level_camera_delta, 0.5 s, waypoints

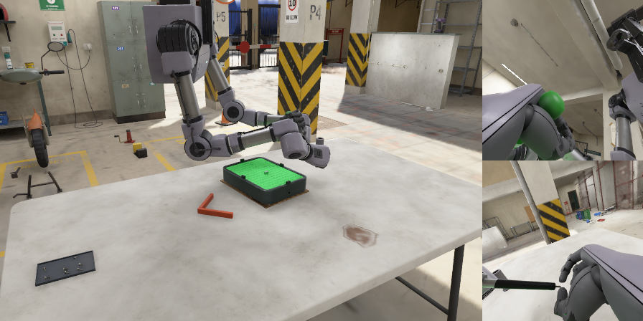R 280 478 1249, 4 59 81, 100 -2 -4, 1, tips 15 35 108, 22 58 110, 5 44 74, -11 40 66, -27 38 59. L 150 350 1323, -80 -10 -59, -43 79 43, 0, tips 15 -23 124, 19 -30 115, 5 -43 77, -11 -39 75, -27 -36 73. Base. Camera 641, 0 37 93, 100 1 0

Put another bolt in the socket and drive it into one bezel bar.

R508511487500501500501t500500501i500500500m500500500r500500500l500500500 L500500500500500499500t504484496i499517486m500500497r500499491l500499486
